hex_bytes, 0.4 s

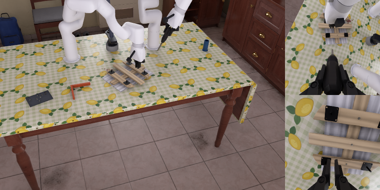R -2 1086 1587, 1 100 -1, -78 2 62, 9. L 195 882 1687, -39 92 -4, -60 -22 77, 31. Camera 1961, 2 65 76, 100 -3 0

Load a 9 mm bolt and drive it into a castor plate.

BA4A5282A8837DC486E337FF8017FF800800800FFF
